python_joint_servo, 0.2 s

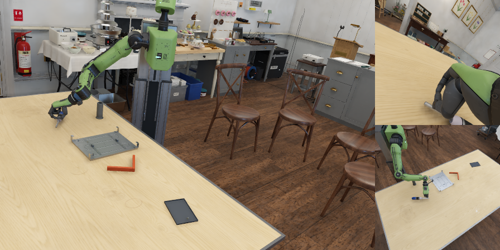R joints -4 50 89 -87 96, 379 -603 820, 2 -22 -97, -4 -97 22, 0, tips 17 38 106, 19 51 108, 7 44 64, -10 42 57. Torso joints 707. Base. Camera 2199 -368 1657, -88 26 -40, 22 96 15
arm.servo_j([-0.074, 0.872, 1.550, -1.510, 1.675])
arm.gripper.move(0.000)
arm.move_thumb(0.017, 0.038, 0.106)
arm.move_index(0.019, 0.051, 0.108)
arm.move_middle(0.007, 0.044, 0.064)
arm.move_ring(-0.010, 0.042, 0.057)
torso.move(0.707)
base.move(0.000, 0.000, 0.000)

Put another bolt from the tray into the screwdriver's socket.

arm.servo_j([0.072, 0.805, 1.408, -1.522, 1.514])
arm.move_thumb(0.017, 0.041, 0.105)
arm.move_index(0.020, 0.047, 0.105)
base.move(0.000, 0.000, 0.001)
